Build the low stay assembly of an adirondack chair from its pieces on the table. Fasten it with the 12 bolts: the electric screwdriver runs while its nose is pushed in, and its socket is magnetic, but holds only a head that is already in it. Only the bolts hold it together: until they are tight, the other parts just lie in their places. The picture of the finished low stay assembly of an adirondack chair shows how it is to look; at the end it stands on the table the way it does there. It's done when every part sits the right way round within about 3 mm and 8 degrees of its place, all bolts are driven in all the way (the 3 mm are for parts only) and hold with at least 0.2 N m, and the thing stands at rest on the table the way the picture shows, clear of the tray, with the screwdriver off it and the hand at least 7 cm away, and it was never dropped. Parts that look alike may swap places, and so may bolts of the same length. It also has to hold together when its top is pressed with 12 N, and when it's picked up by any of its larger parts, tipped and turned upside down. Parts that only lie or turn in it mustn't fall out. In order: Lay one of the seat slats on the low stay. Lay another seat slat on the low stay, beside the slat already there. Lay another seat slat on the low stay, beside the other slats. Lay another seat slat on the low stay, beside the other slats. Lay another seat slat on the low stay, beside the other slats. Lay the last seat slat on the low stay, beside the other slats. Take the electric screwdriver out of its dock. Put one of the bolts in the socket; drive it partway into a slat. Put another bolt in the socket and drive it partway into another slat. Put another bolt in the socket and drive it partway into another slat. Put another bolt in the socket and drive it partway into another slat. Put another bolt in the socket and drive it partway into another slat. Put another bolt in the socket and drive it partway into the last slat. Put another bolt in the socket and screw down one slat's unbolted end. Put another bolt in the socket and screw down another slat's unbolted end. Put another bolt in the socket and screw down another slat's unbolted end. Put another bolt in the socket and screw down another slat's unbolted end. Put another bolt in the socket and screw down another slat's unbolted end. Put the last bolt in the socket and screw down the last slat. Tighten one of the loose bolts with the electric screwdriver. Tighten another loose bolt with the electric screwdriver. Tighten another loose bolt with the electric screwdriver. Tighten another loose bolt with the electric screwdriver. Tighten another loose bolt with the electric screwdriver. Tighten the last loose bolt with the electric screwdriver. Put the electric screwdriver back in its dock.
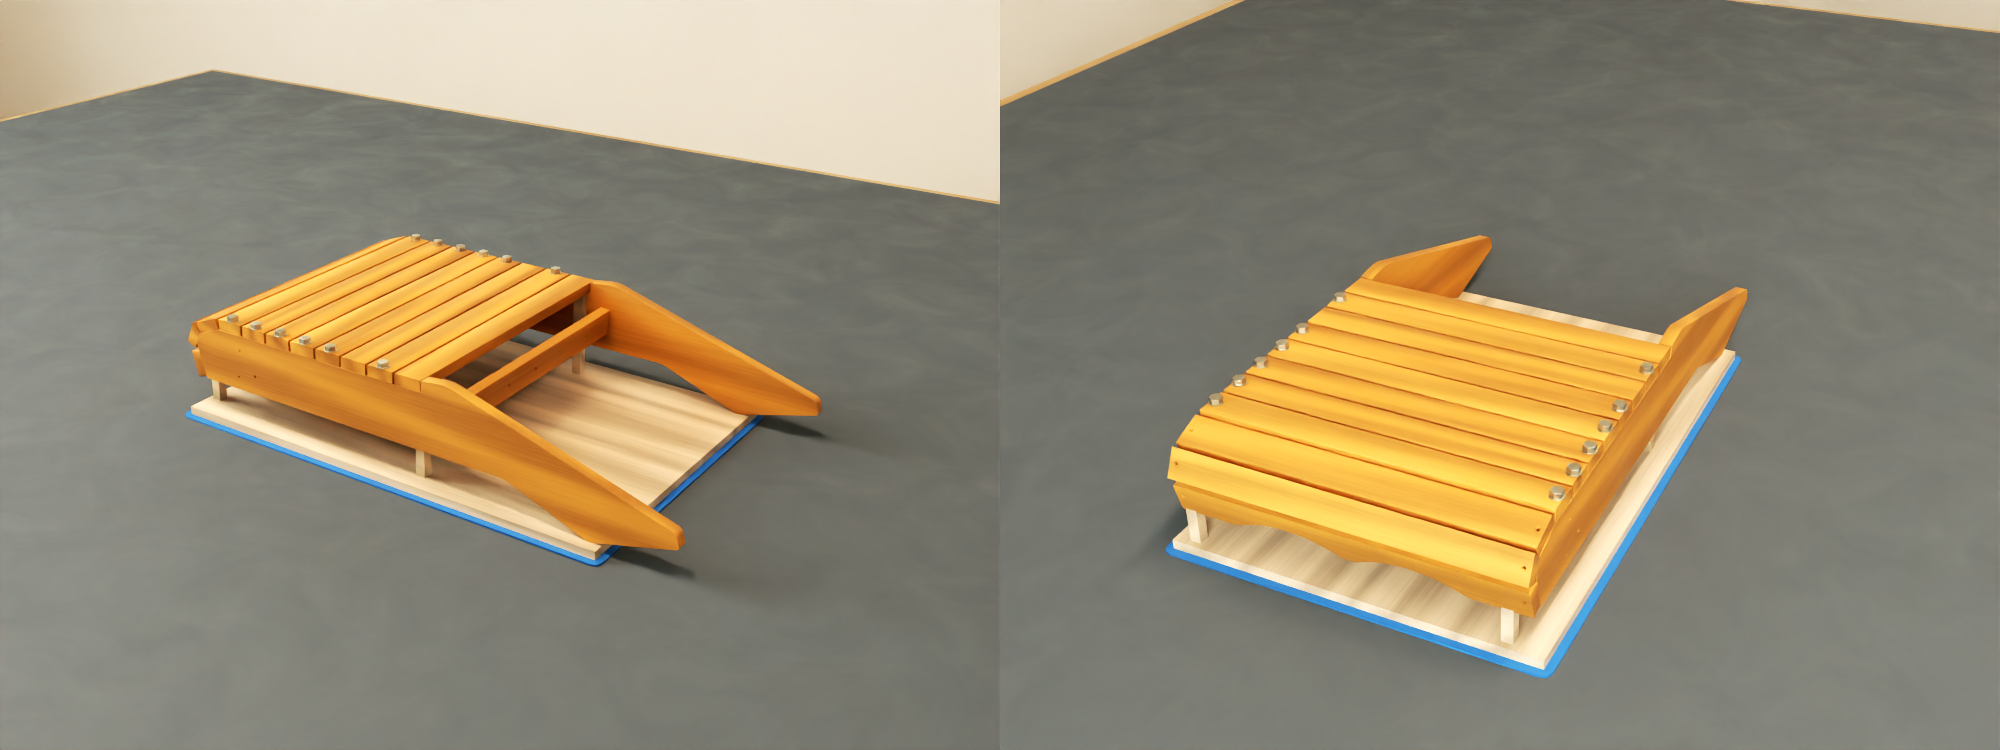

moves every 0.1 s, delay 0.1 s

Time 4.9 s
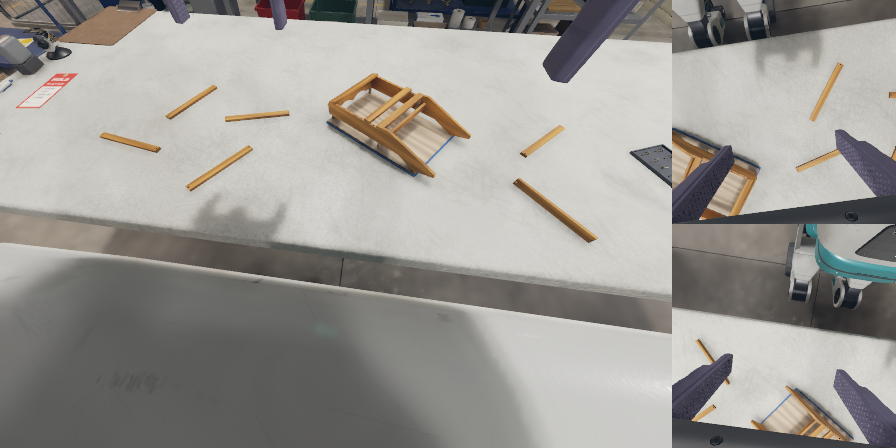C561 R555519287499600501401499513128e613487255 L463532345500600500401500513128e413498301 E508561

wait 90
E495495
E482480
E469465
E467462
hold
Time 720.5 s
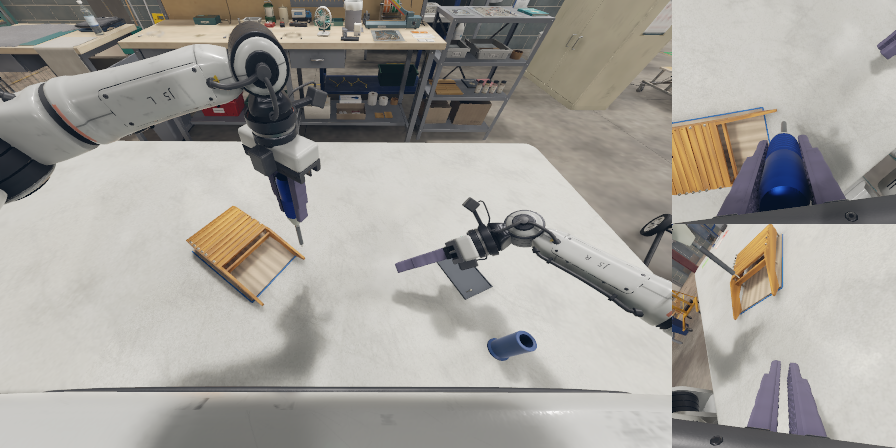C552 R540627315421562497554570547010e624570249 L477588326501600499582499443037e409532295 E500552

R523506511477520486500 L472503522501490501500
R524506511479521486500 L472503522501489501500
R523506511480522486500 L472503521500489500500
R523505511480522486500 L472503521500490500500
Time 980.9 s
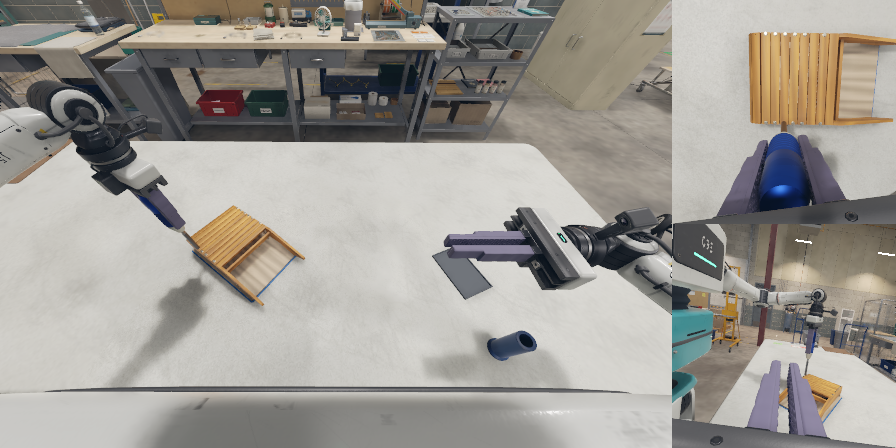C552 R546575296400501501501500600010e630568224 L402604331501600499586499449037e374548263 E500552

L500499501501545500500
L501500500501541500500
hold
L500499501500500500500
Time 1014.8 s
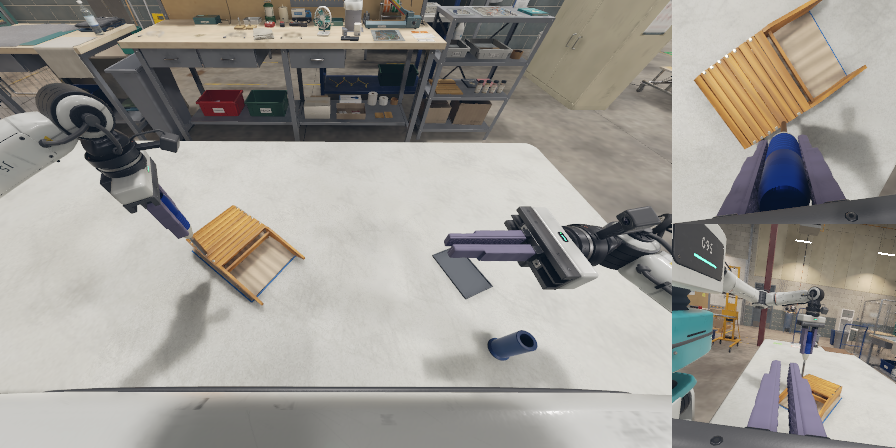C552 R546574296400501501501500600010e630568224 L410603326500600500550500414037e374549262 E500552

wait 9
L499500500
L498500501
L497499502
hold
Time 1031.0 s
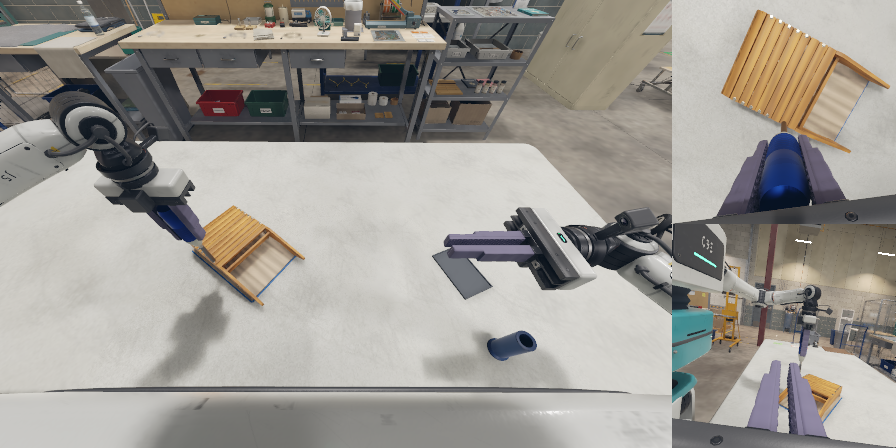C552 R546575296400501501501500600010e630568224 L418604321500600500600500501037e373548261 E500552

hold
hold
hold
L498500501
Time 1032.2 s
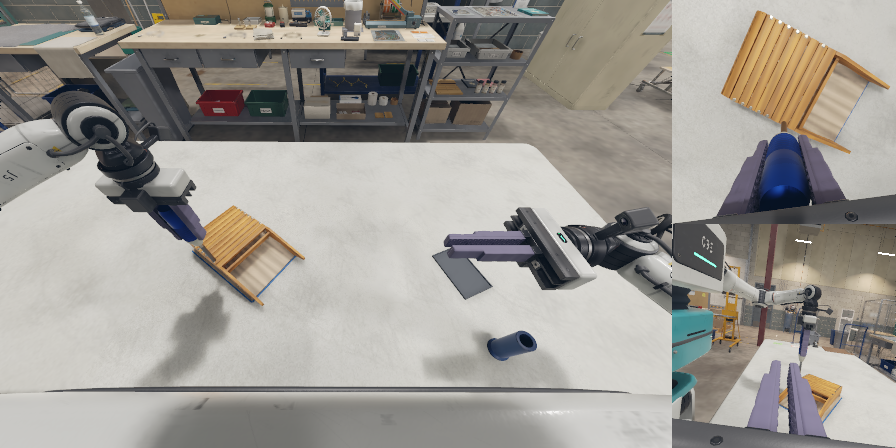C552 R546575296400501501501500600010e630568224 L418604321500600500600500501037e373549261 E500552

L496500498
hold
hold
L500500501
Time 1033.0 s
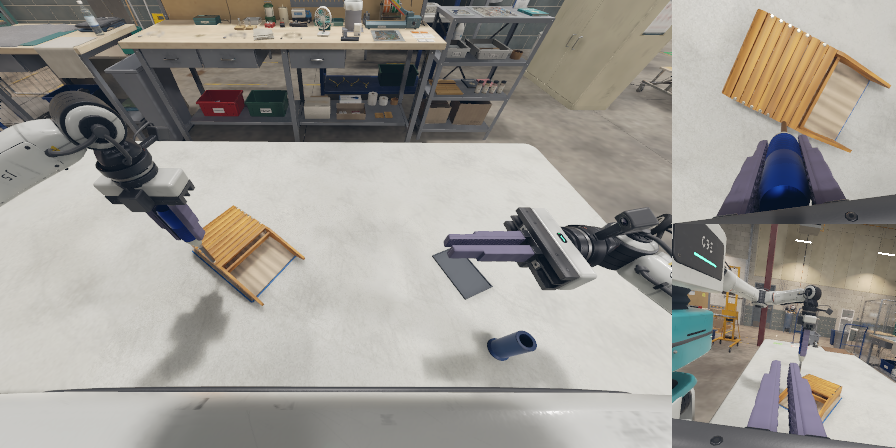C552 R546575296400501501501500600010e630568224 L417604321500600500600500500037e373548261 E500552

L500499501501537500500
L500500501501544500500
L500500501500545500500
L500499500500545500500
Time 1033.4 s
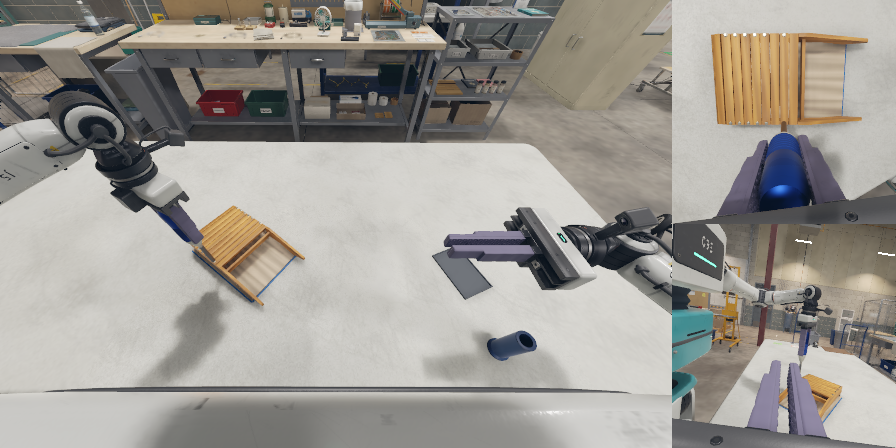C552 R546575296400501501501500600010e630568224 L417604321500600500585500448037e373548261 E500552

L500499500500545500500
L500500499500540500500
L500500499500519500500
L500500500500498500500
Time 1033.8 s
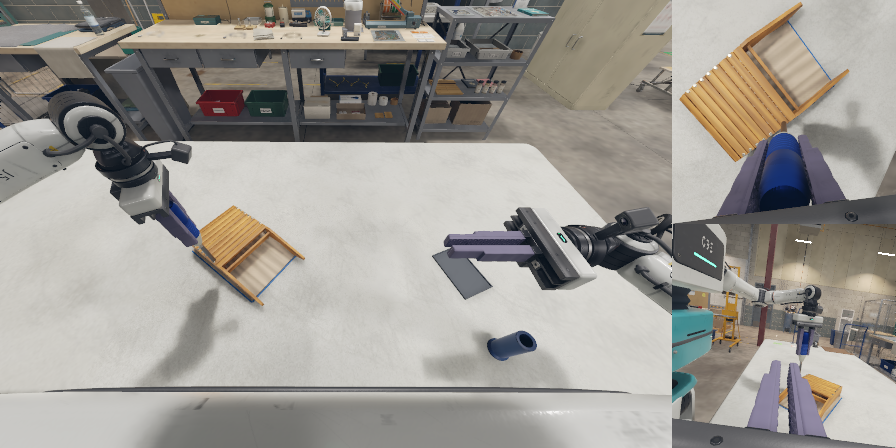C552 R546575296400501501501500600010e630568224 L417604321500600500540500408037e373548261 E500552

L500500500500491500500
L500500500500491500500
hold
hold
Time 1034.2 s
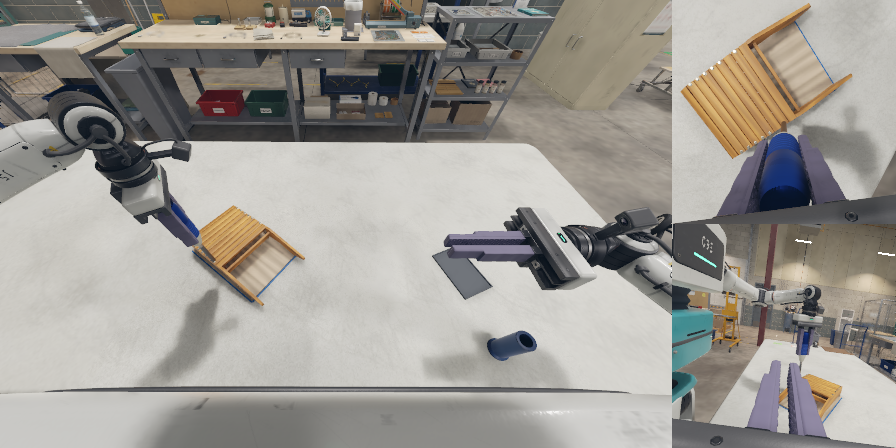C552 R546575296400501501501500600010e630568224 L417604321500600500550500413037e373548261 E500552

hold
hold
Le503512500
hold
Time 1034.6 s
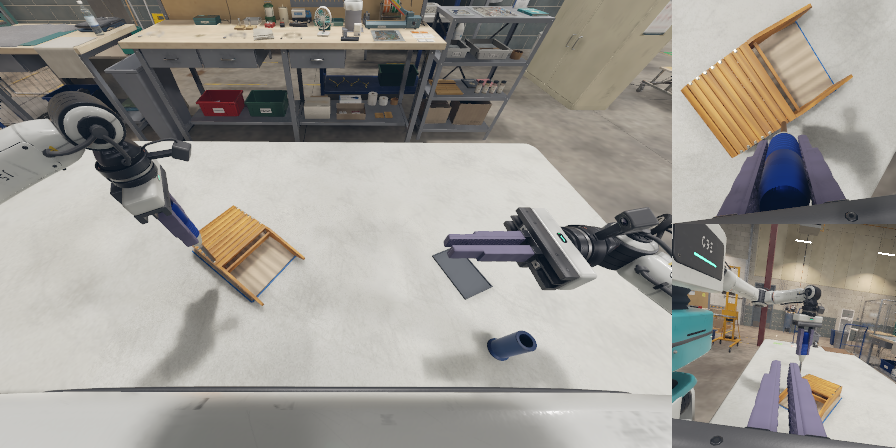C552 R546575296400501501501500600010e630568224 L417604321500600500550500413037e373548261 E500552

hold
hold
hold
hold
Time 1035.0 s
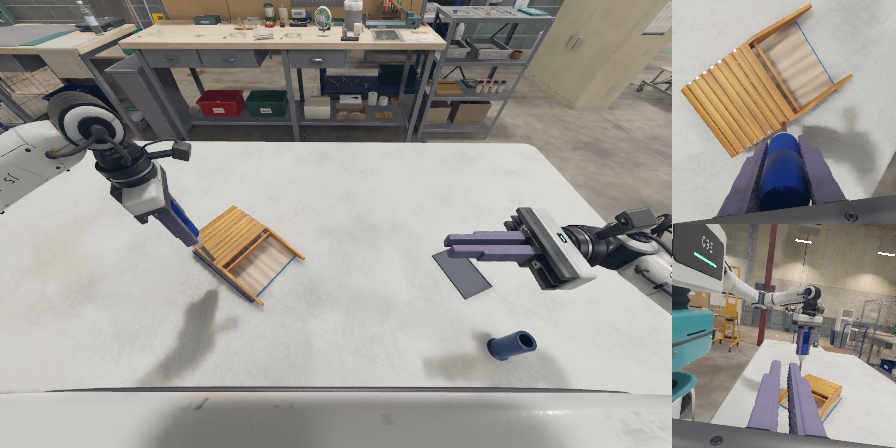C552 R546575296400501501501500600010e630568224 L417604321500600500550500413037e374551261 E500552

hold
hold
hold
hold
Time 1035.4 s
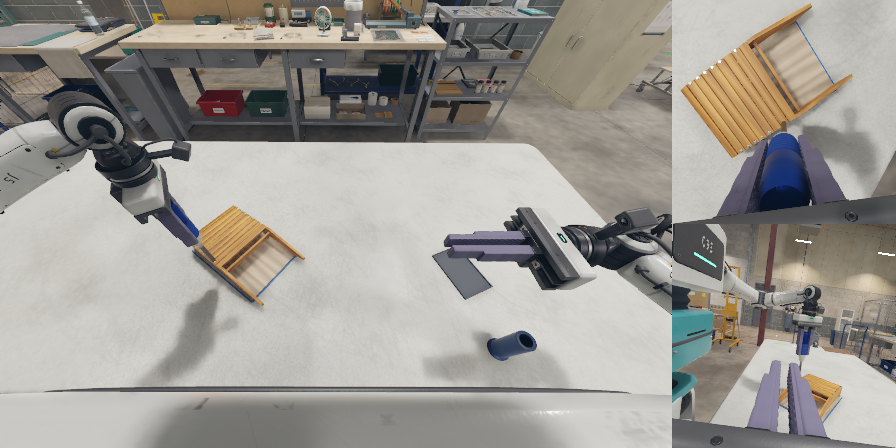C552 R546575296400501501501500600010e630568224 L417604321500600500550500413037e374551261 E500552

hold
hold
L501500501
L501500502
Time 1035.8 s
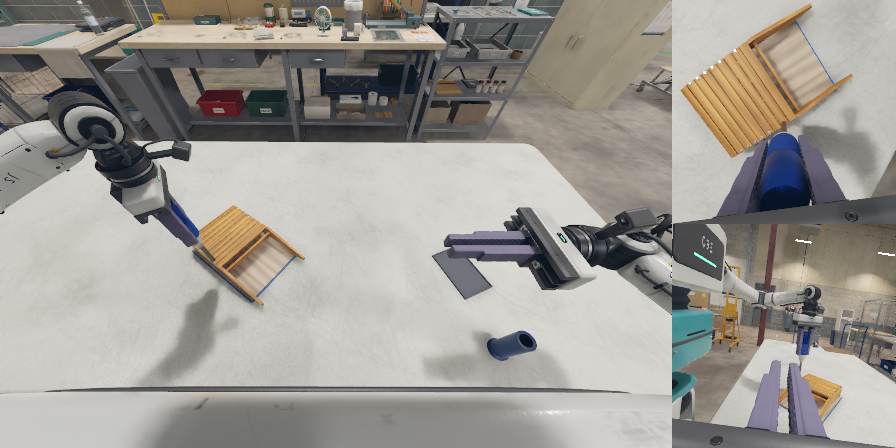C552 R546575296400501501501500600010e630568224 L417604321500600500550500413037e374551261 E500552

L501499502
hold
L500500499
L500500495
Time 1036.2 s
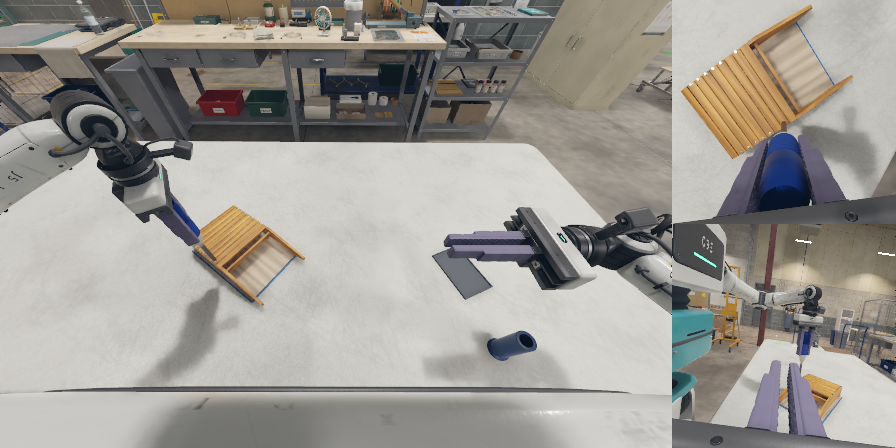C552 R546575296400501501501500600010e630568224 L417604321500600500550500413037e374551262 E500552

L500499494
hold
L500500502
L499500505
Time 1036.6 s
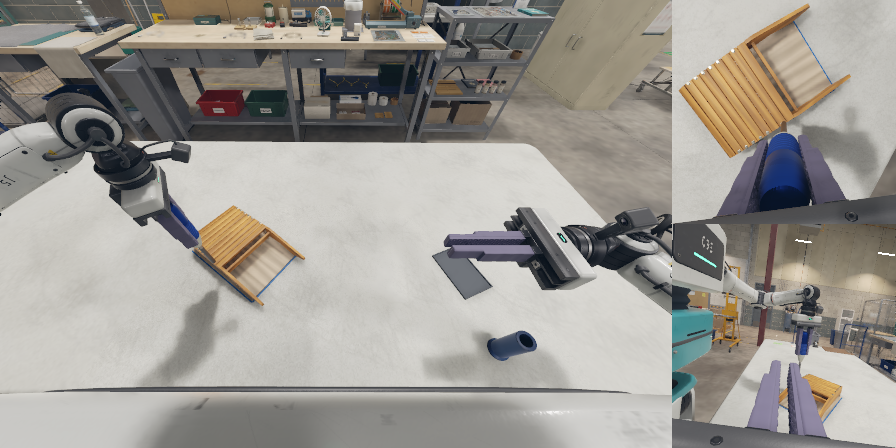C552 R546575296400501501501500600010e630568224 L417604320500600500550500413037e373551260 E500552

L499500505
L500500503
L501500500
L501499498
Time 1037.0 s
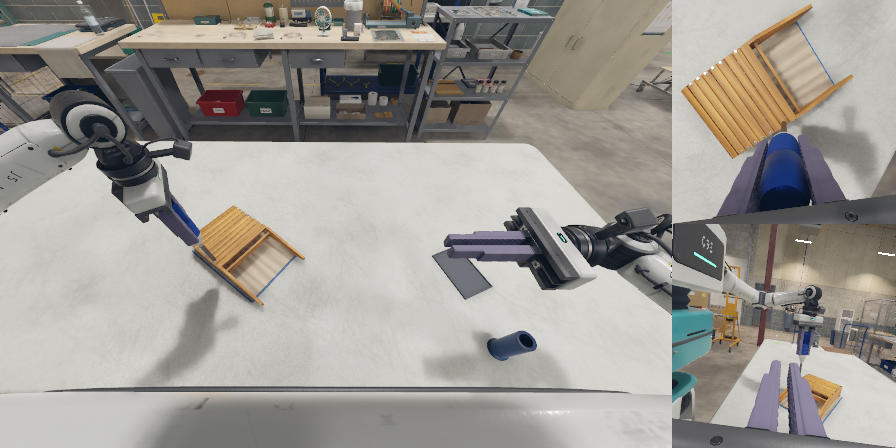C552 R546575296400501501501500600010e630568224 L417604321500600500550500413037e374551262 E500552

L501499497
L500500498
L500500500500487500500
L500500500500469500500
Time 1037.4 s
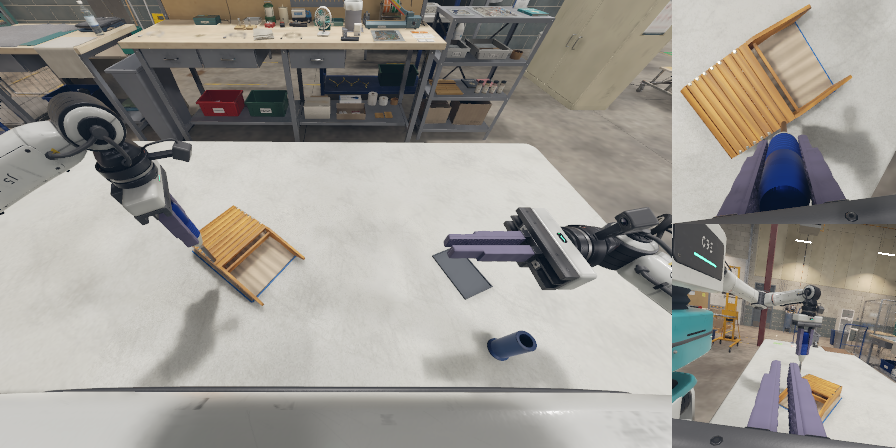C552 R546575296400501501501500600010e630568224 L417604320500600501552500415037e374551261 E500552

L500500500500458500500
L500499500500455500500
L500500500500455499500
L500500500500455499500
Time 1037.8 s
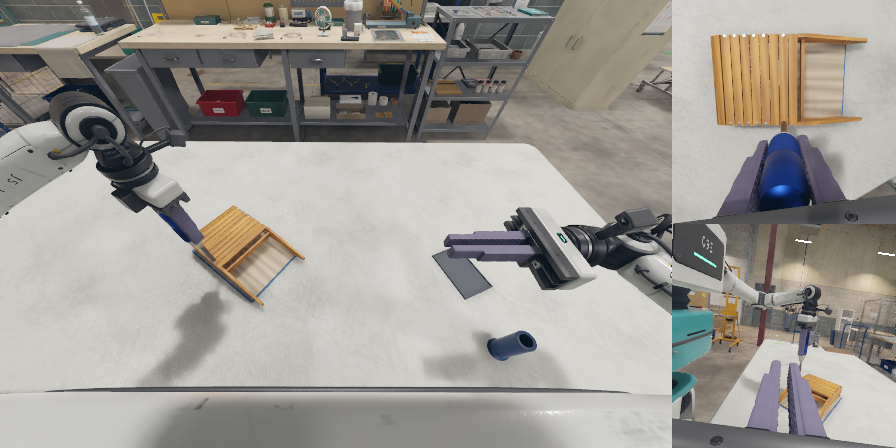C552 R546575296400501501501500600010e630568224 L418604321500600501593500463037e374552261 E500552

L500500499500455500500
L500499499500472500500
L501499500499495500500
L500500500500507500500
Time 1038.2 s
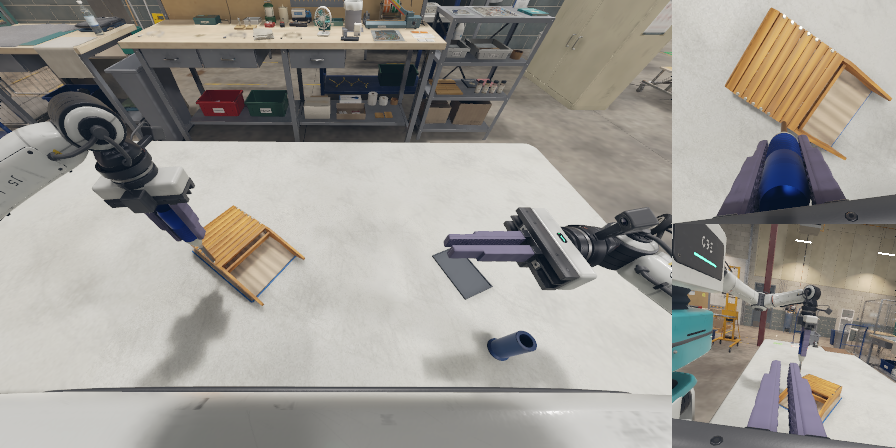C552 R546575296400501501501500600010e630568224 L418604321500600501599500512037e374553261 E500552

L500500500500510500500
L500500500500507500500
hold
hold
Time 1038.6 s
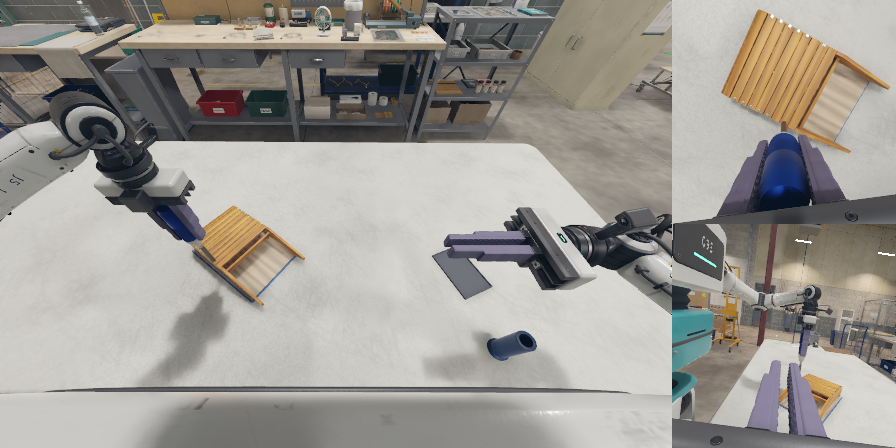C552 R546575296400501501501500600010e630568224 L418604321500600500600500501037e374553261 E500552

hold
Le502506500
hold
hold
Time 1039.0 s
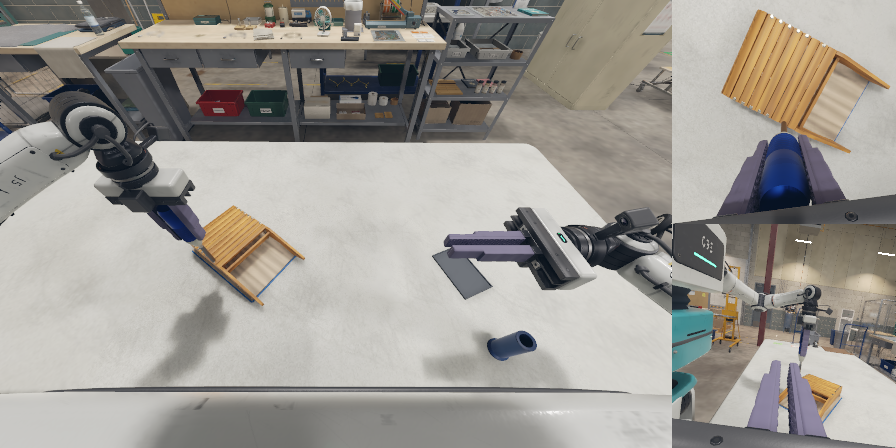C552 R546575296400501501501500600010e630568224 L418604321500600500600500501037e375554261 E500552

hold
hold
hold
hold
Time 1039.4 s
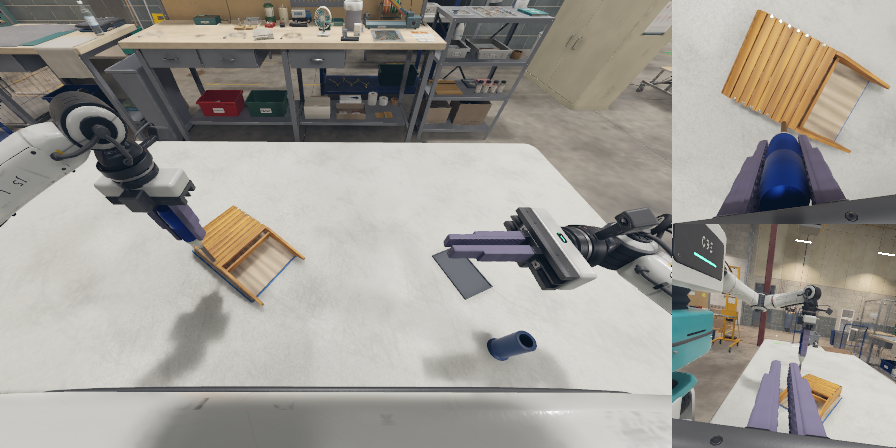C552 R546575296400501501501500600010e630568224 L418604321500600500600500501037e375554261 E500552

hold
hold
hold
hold
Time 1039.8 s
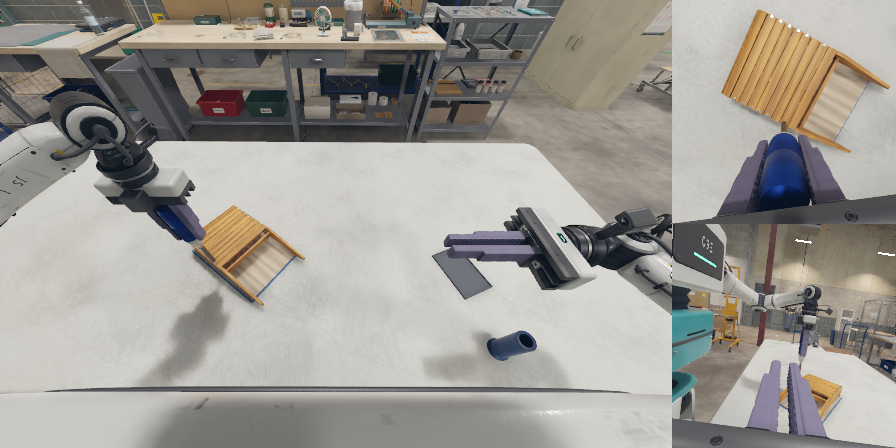C552 R546575296400501501501500600010e630568224 L418604321500600500600500501037e375554261 E500552

hold
L500499500
L500497500
L500494500
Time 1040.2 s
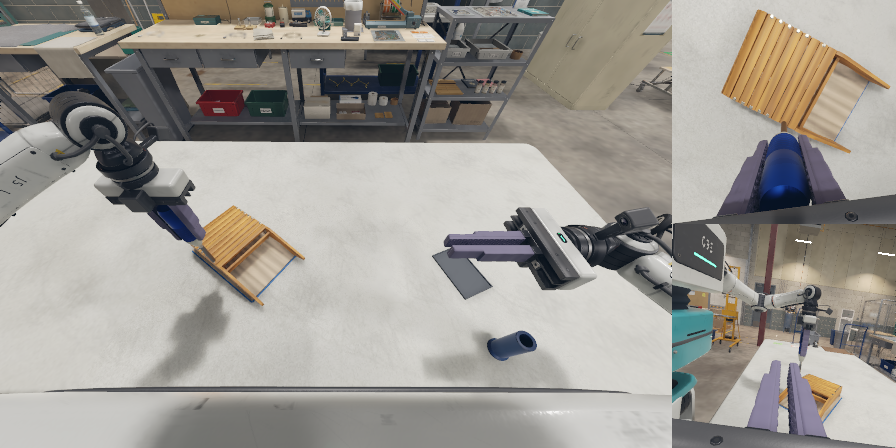C552 R546575296400501501501500600010e630568224 L418604321500600500600500501037e375554261 E500552

L500492498
L500491497
L500492496
L500494495e496493497
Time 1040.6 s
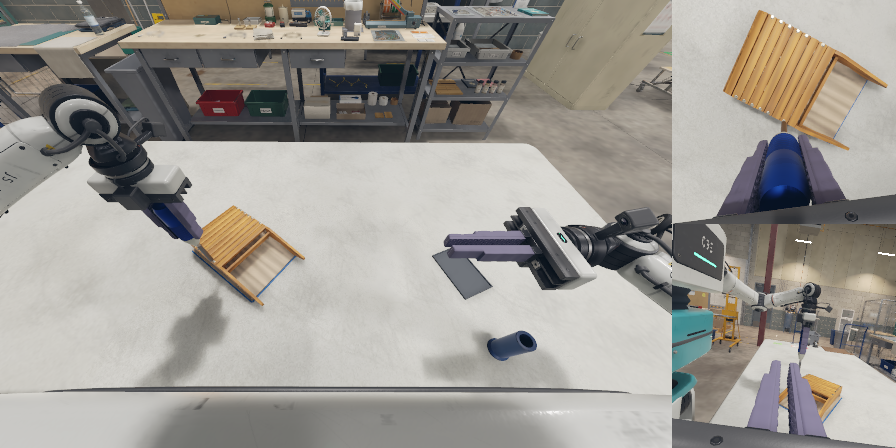C552 R546575296400501501501500600010e630568224 L418601320500600500600500501037e375553261 E500552

L500496496
Le497493498
L500498499
hold
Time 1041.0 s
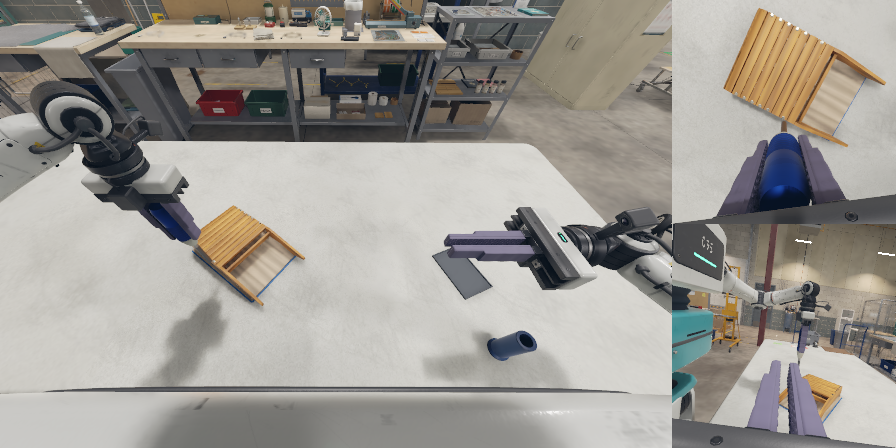C552 R546575296400501501501500600010e630568224 L418600319500600500600500501037e373551260 E500552

hold
hold
hold
L500499500
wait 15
L500500502
L500502505
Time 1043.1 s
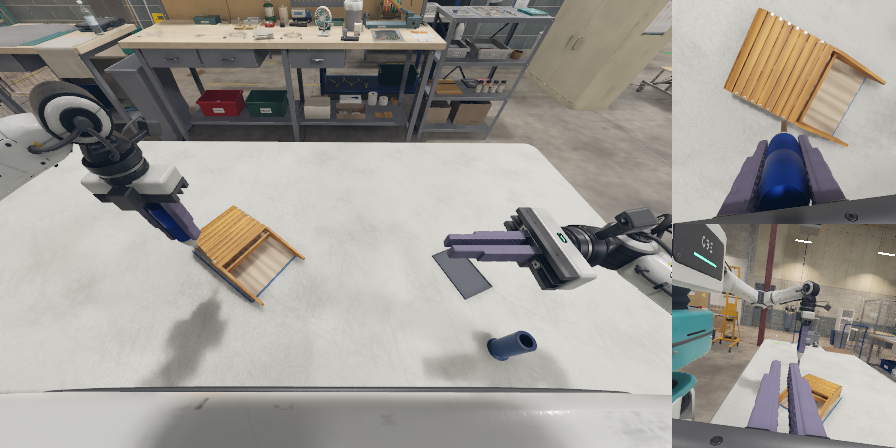C552 R546575296400501501501500600010e630568224 L418600319500600500600500501037e373550260 E500552

L501504506
L501505505
L500505503
L500503501
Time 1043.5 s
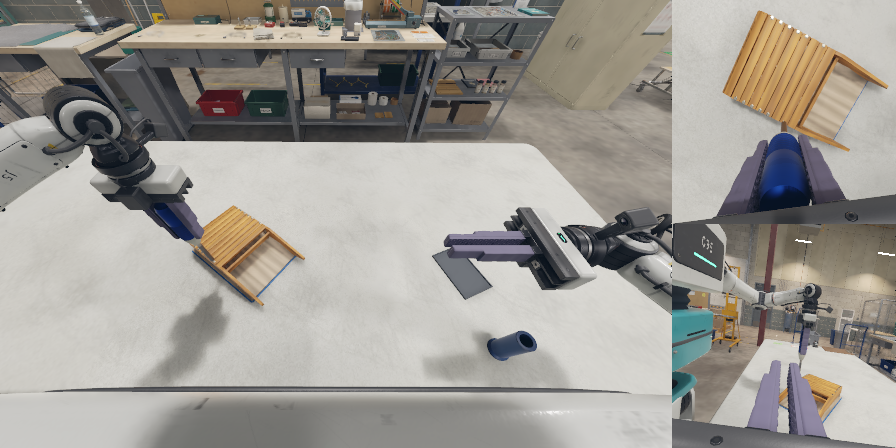C552 R546575296400501501501500600010e630568224 L418603321500600500600500501037e374551261 E500552

L500502500
L500501499
L500501499
hold
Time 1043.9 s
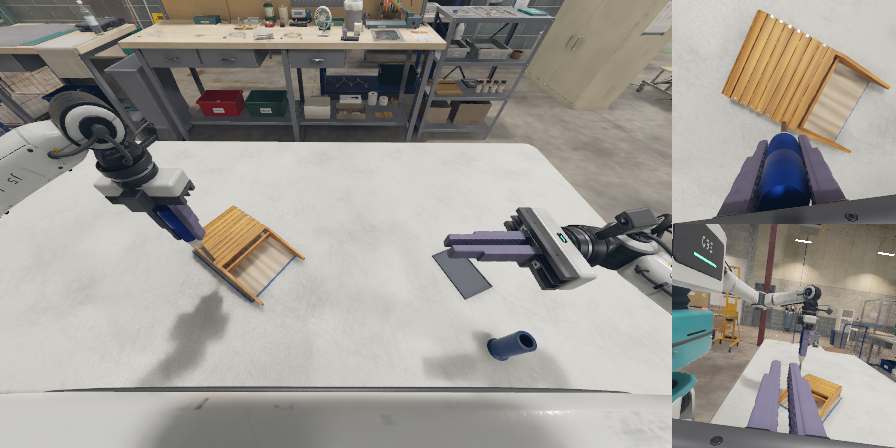C552 R546575296400501501501500600010e630568224 L418604321500600500600500501037e374552261 E500552

L500501500
hold
hold
hold
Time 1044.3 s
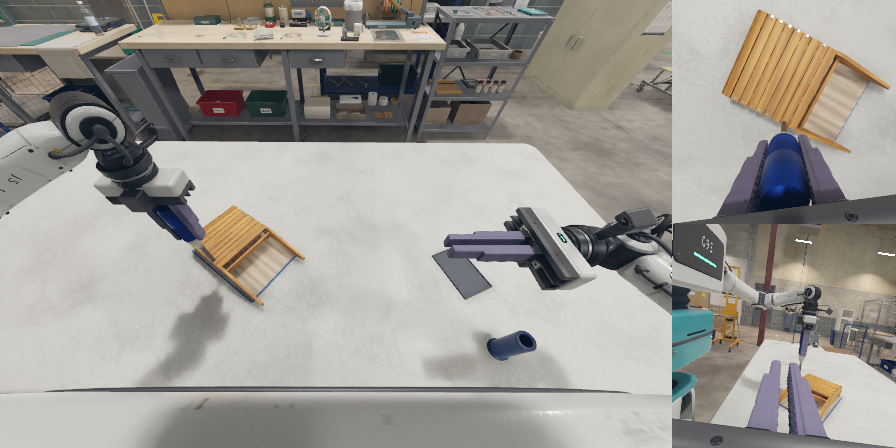C552 R546575296400501501501500600010e630568224 L418604321500600500600500501037e374552261 E500552

hold
hold
hold
hold
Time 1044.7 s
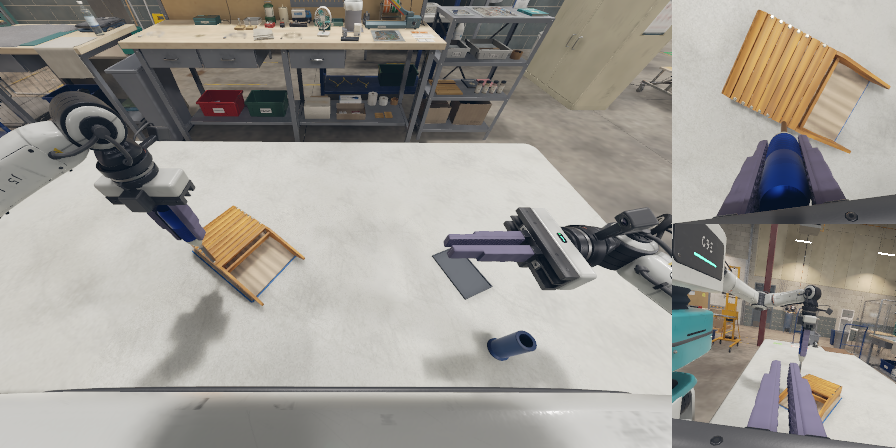C552 R546575296400501501501500600010e630568224 L418604321500600500600500501037e374552261 E500552

hold
hold
hold
hold
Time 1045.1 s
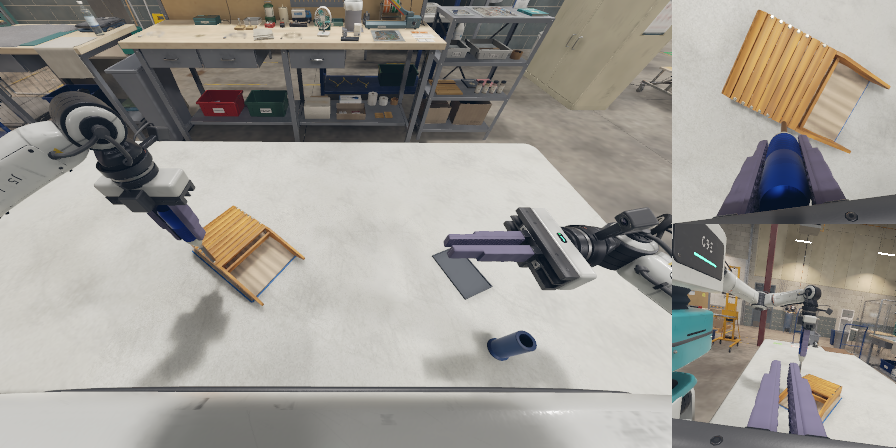C552 R546575296400501501501500600010e630568224 L418604321500600500600500501037e374552261 E500552

hold
hold
hold
hold
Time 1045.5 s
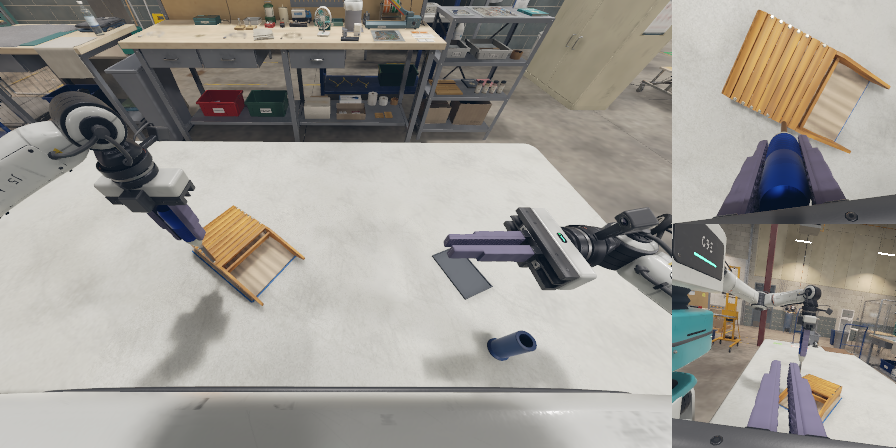C552 R546575296400501501501500600010e630568224 L418604321500600500600500501037e374552261 E500552

hold
L500500501
L499500502
L499500502
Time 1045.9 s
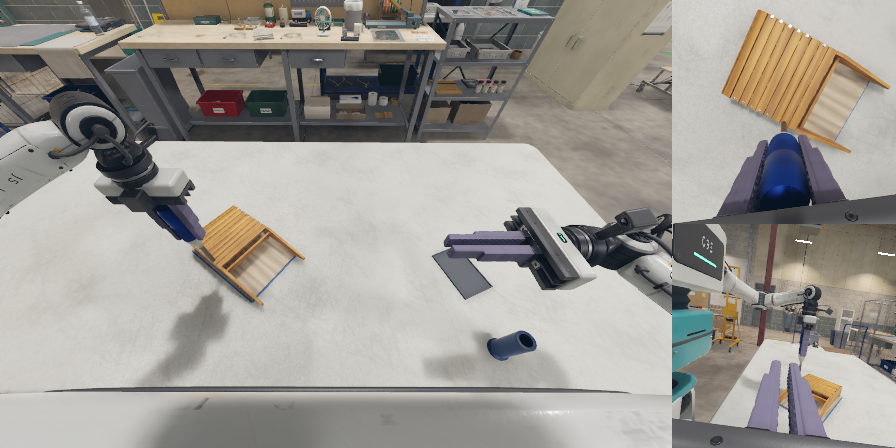C552 R546575296400501501501500600010e630568224 L418604321500600500600500501037e374552261 E500552

L499499502
L501499500
L503499498
L503499497
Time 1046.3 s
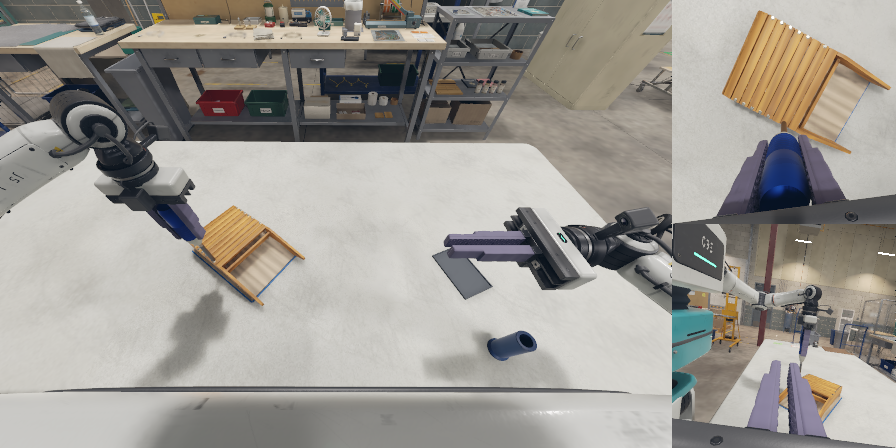C552 R546575296400501501501500600010e630568224 L418604322500600500600500501037e374552262 E500552

hold
L499500500
L496500501
hold
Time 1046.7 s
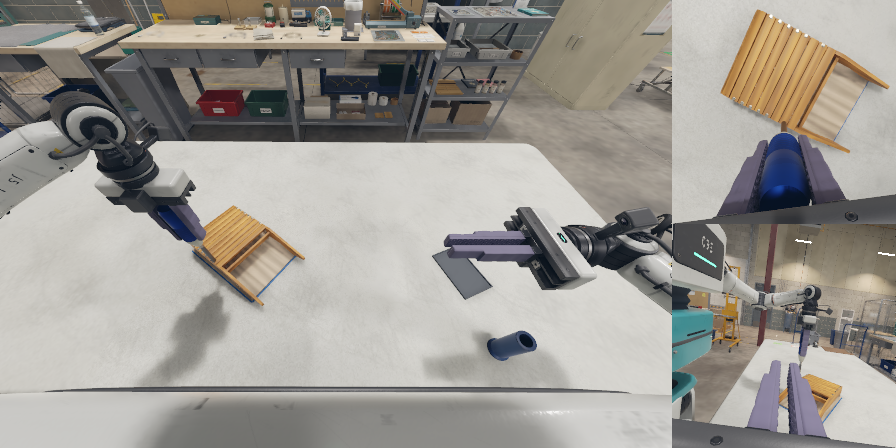C552 R546575296400501501501500600010e630568224 L418604321500600500600500501037e374552261 E500552

L497500500
L499500500
L501499500
L502500501
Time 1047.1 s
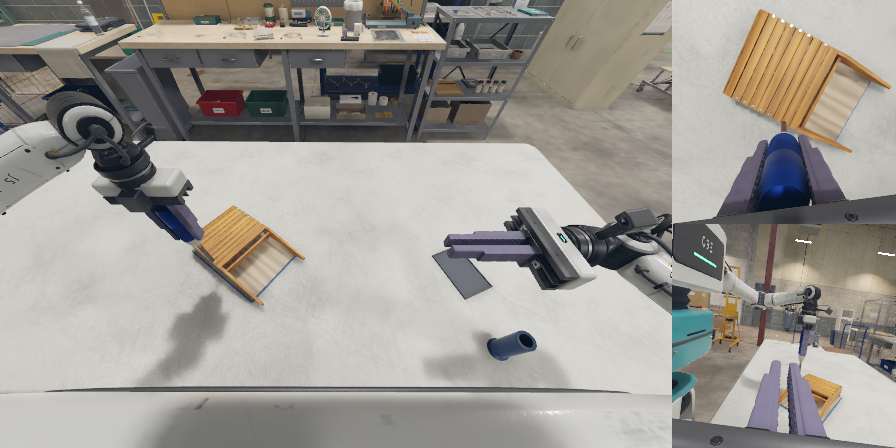C552 R546575296400501501501500600010e630568224 L417604321500600500600500501037e374552261 E500552

hold
L501499500500511500500
L501499500500529500500
L500500500500541500500
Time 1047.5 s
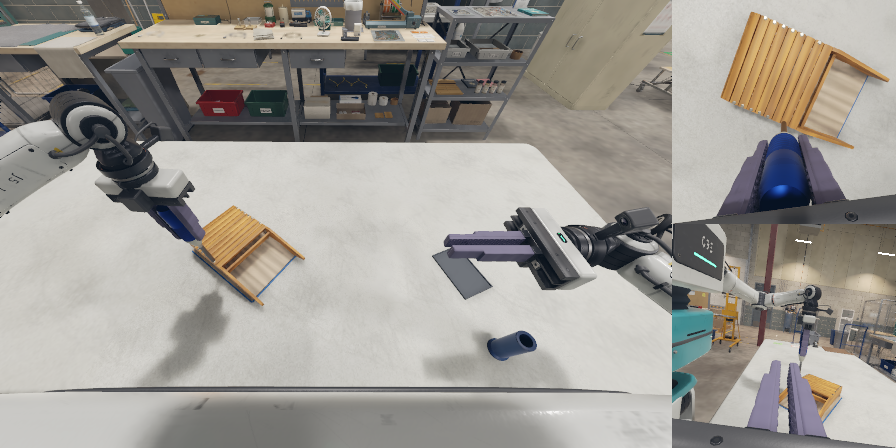C552 R546575296400501501501500600010e630568224 L418604321500600500599500488037e374552261 E500552

L500500500500545499500
L500500500500545500500
L500500500500545500500
L500499500500545500500
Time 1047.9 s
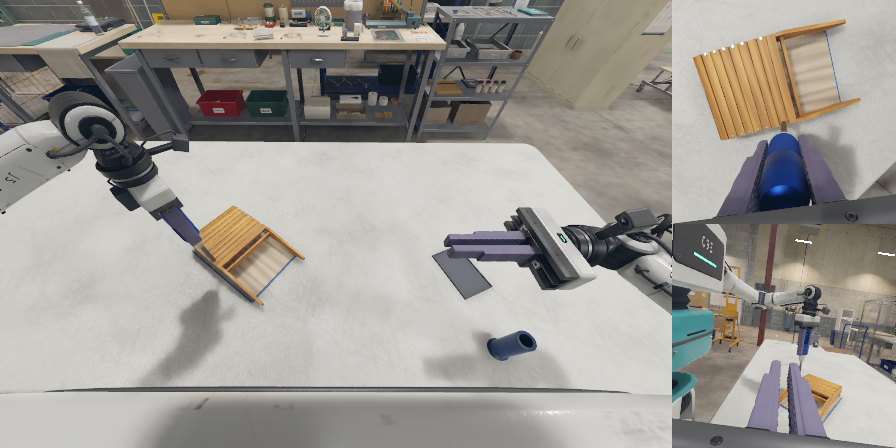C552 R546575296400501501501500600010e630568224 L417604321500600500569500428037e374551261 E500552

L500500500500530500500
L500500500500507500500
L500499500500494500500
L500500500500491500500
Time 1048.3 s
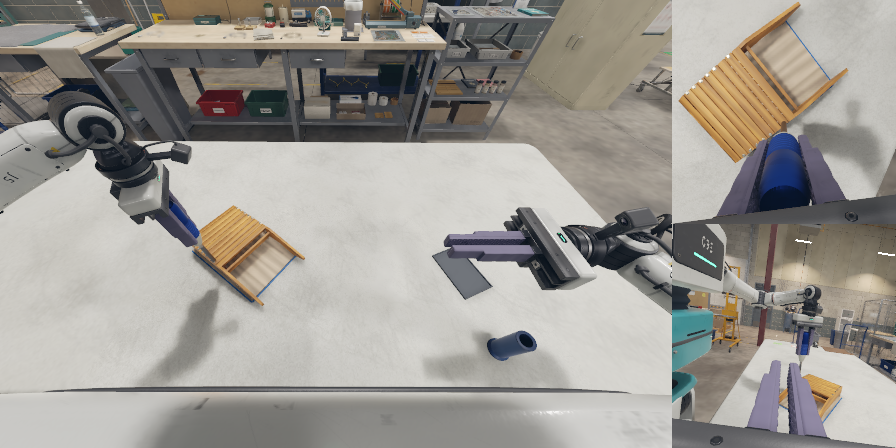C552 R546575296400501501501500600010e630568224 L417604321500600500545500411037e374550261 E500552

L500500500500493500500
hold
L500500500500499500500
hold
